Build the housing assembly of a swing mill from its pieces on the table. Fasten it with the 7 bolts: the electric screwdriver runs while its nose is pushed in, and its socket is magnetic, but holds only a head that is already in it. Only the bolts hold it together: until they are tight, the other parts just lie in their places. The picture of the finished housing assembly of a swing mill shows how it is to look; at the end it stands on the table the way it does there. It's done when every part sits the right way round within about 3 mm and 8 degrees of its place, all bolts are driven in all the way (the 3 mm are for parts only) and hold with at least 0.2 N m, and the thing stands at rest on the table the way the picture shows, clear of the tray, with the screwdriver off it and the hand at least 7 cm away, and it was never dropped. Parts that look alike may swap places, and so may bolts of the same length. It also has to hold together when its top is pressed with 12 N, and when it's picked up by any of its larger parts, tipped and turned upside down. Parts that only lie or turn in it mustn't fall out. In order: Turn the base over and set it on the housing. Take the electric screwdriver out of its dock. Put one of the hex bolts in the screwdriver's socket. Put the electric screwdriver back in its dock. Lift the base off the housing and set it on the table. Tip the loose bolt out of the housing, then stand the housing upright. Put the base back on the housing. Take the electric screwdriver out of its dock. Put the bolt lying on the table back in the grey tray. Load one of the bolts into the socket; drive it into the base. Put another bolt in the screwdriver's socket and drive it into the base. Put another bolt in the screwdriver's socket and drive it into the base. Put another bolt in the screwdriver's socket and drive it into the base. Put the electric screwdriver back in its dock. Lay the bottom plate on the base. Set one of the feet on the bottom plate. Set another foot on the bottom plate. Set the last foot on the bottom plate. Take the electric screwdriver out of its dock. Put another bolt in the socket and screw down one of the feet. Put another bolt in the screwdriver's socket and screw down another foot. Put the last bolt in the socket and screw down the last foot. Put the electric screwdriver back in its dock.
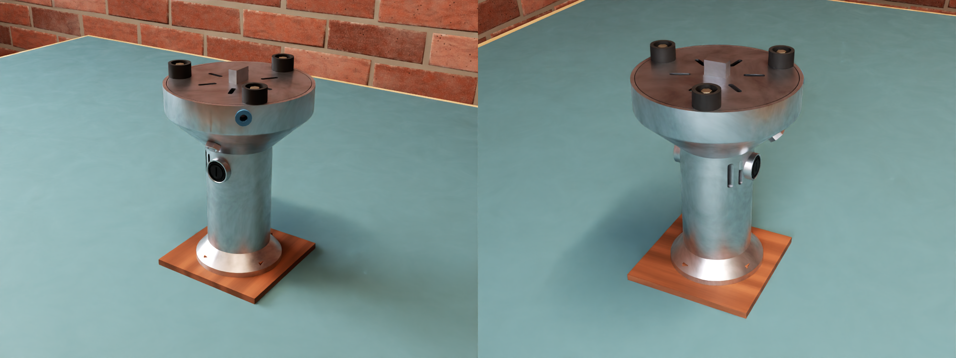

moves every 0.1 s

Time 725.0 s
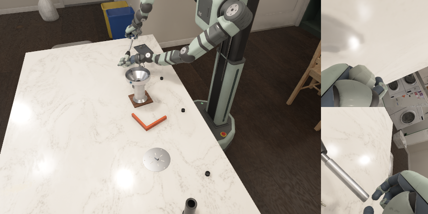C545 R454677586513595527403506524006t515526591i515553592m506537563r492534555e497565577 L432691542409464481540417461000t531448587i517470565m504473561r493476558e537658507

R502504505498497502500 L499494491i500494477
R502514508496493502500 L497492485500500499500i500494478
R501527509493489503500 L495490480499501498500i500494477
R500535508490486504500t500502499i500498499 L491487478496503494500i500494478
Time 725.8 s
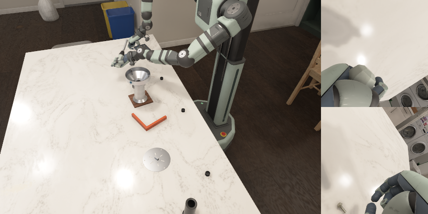C545 R453701591498600507400499492000t515532588i516547589m506537560r492534553e484583594 L424682528402480494520406472000t531448587i516470565m504473561r493476557e532650485

R502526502497496502500i499504503 L493487486493504490500i500494477
R501520500 L495490489495503492500i500494478
R501513499m500500501 L497492492497503494500i500494477
R502507498 L499494495498501496500i500494478
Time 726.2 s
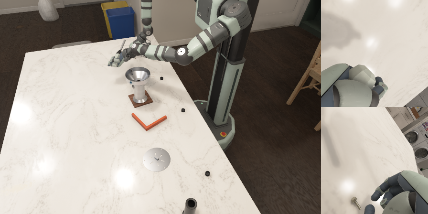C545 R453711591496600505401497488003t515528590i515551592m505537562r492534555e481593595 L421679523400491501508402480000t531448587i516470565m504473561r493476557e529645482

Li500494477m501490485
Li500494478
Li500494477
Li500494478
Li500494477
Li500494478m500490485
Li500494477
Li500494478
Li500494477
Li500494478
R501500499
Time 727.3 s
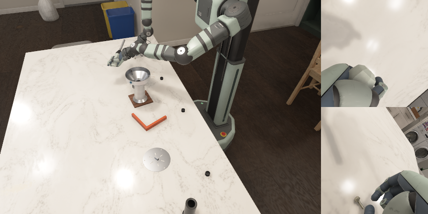C545 R453712591496600505401497488003t515528590i515551592m505537562r492534555e481594595 L421678523400493501507402481000t531448587i516470565m505473561r493476557e528644482

R500504498
R500507497
R501507498
R501507499 Li501494477
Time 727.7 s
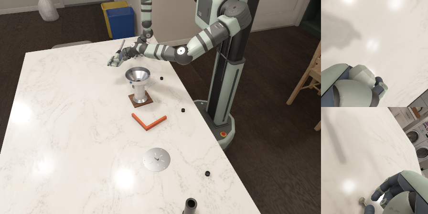C545 R453714590496600505401497488003t515528590i515551592m505537562r492534555e481597594 L421678523400493501507402481000t531448587i516469565m505473561r493476557e528644482

R502506499 Li501494478
R502504499 Li501494477
Li500494478
Li500494477
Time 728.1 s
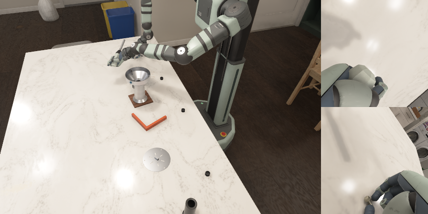C545 R453717590496600505401497488003t515528590i515551592m505537562r492534555e481599594 L421678523400493501507402481000t531447587i517470565m505473561r493476557e528644482

Li500494478
Li500494477
Ri500501500 Li500494478
Li500494477
R501500500 Li500494478
Li500494477
Li500494478
R501500500i499501501
hold
Rt500502501i500499501
R501501500t500502500i500499500
Rt500504498i500496498m500500498r500500499
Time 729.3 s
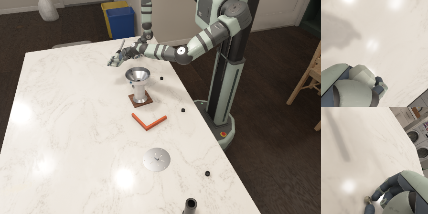C545 R453717590496600505401497488002t515529590i515551591m505537562r492534555e481599594 L421678523400493501507402481000t531447587i516469565m505473561r493476557e528644482

R502500500t501506497i501494497m500500497r500500497
Li501494477
Rm500500497 Li501494478
R501500499t500503500i500497500m500500497r500500498 Li501494477
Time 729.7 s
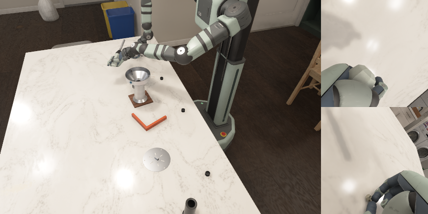C545 R453717590496600505401497488000t515533588i516546589m505537558r492534552e481600594 L421678523400493501507402481000t531447587i517470565m505473561r493476557e528644482

Rt500503499r500500498 Li500494478
R501500500t500503499m500500497r500500498 Li500494477
R501501500t500504499i500496499r500500498 L501499499i500494478
Rm500500498r500500498 Li500494477
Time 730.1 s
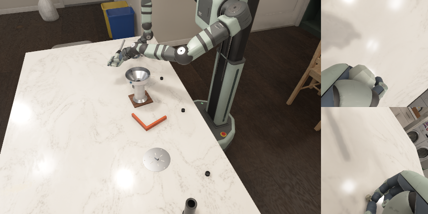C545 R453717590496600505401497488000t515533589i516546590m505537555r492534550e481600594 L421678522400493501507402481000t531447587i517470565m505473561r493476557e528644482

Rm500500498r500501498 Li500494478
Rt501505498 Li500494477
R502501500i501496498m500501498r500501499 Li500494478
Rr500501499 Li500494477
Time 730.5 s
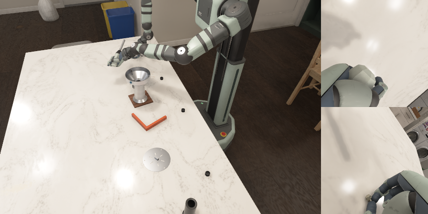C545 R453717590496600505401497488000t515534589i516546590m505537553r492535548e481600594 L421678522400493501507402481000t531447587i517469565m505473561r493476557e528644482

Rt500505498 Li500494478
hold
hold
hold
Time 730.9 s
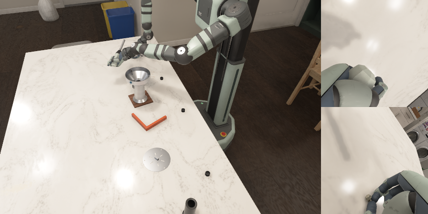C545 R453717590496600505401497488000t515534589i516546590m505538553r492536547e481600594 L421678523400493501507402481000t531447587i516469565m505473561r493476557e528644482

R502498500t501509496i501492496
R502494500t501510495i501491495 Li501494477
R501492501 Li501494478
R501491501i502490494 Li501494477
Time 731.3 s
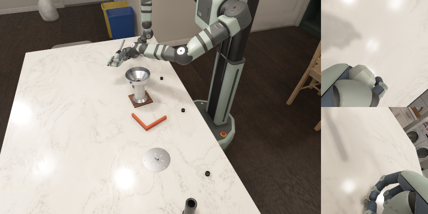C545 R453715590496600505401497488000t514535589i519545590m505538553r492536547e481598594 L421678523400493501507402481000t531447587i517470565m505473561r493476557e528644482

R502493500t502510494 Li500494478
Rt503508496i499492496 Li500494477
Rt504505498i501495497m500500501 Li500494478m501490486
Rm500500502r500500501 Lt497489493i500494477
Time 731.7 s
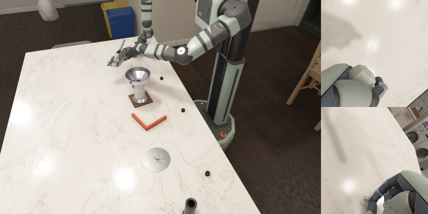C545 R453714590496600505401497488000t514534590i516545591m505538553r492536547e481596594 L421678523400493501507402481000t531447587i517470565m505473561r493476558e528644482

Rt502506497i501494496 Li500494478
Rt501507496i501493496 Li500494477
Ri501492495 Li500494478
Rt502508495 Li500494477
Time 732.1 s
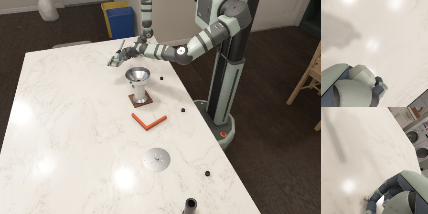C545 R453714590496600505401497488000t515534590i516545591m505537554r492536548e481596594 L421678523400493501507402481000t531447587i517469565m505473561r493476558e528644482

Rt502509495i502491494 Li500494478m500490485
Li500494477
Rt502510494i502490493m500500499r500500499 Li500494478
Rt502511494
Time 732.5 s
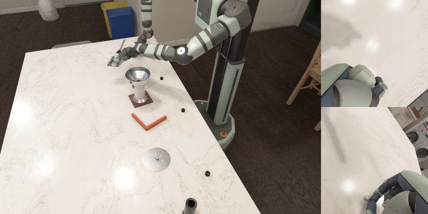C545 R453714590496600505401497488000t515535590i516545591m505538554r492536548e481596594 L421678523400493501507402481000t531447587i516469565m505473561r493476558e528644482

hold
Rm500500499
hold
Li501494477
Li501494478
Li501494477
Li500494478
Rr500501499 Li500494477
Li500494478
Li500494477
Li500494478
Rt502510494 Li500494477
Li500494478
Li500494477
Li500494478
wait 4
Li501494477
Li501494478
Li501494477
Li500494478
Li500494477
Li500494478
Li500494477
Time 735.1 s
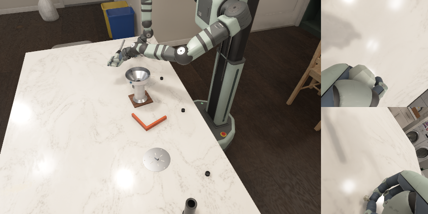C545 R453714590496600505401497488000t515535590i517545591m505537553r492537546e481596594 L421678523400493501507402481000t531447587i517469565m505473561r493476558e528644482

R501494500 L503499502i500494478
R501487500 L504500506i500494477
R502479502 L507503510i500494478
R503472505500501500500 L509505514i500494477
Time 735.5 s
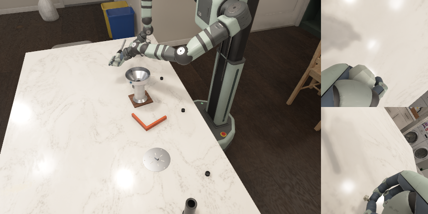C545 R453707591496600505401497489000t515535590i517545591m505537553r492537546e482591595 L422680526400493501507402481000t531447587i517469565m505473561r493476558e528645483

R505464507500502500500 L511507517i500494478
R507459509500503500500 L513509519
R507459510500503500500 L514509519
R506461511500503500500 L513508519
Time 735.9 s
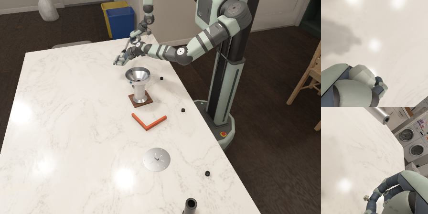C545 R456690595496600505400497493000t515535590i517545591m505537553r492537546e487575599 L427684535400493501507402481000t531447587i516469565m505473561r493476558e529648486

R505465509500503500500 L511507516
R504469507501503500500 L509505513i501494477
R503474505501502500500 L508504511i501494478
R502478504500502500500 L507504510i501494477
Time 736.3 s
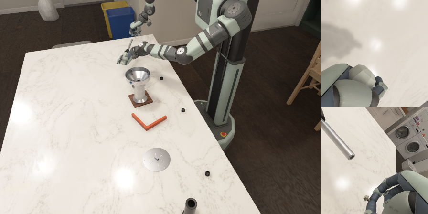C545 R457678598497600505400497496000t515535590i517545591m505537553r492537546e494562602 L430687540400493501507402481000t531447587i517470565m505473561r493476557e530650490

R502484504i502489492 L506503507i500494478
R502488504500501500500 L505502506i500494477
R503492502 Li500494478
Ri502490493 Li500494477m500491484
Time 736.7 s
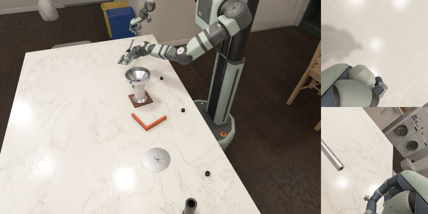C545 R457673600497600505400497498000t515535590i516545591m505537553r492537546e498557603 L432688543400493501507402481000t531447587i517470565m505473561r493476557e530650492

Li500494478
Li500494477
Ri502489492 Li500494478
Li500494477
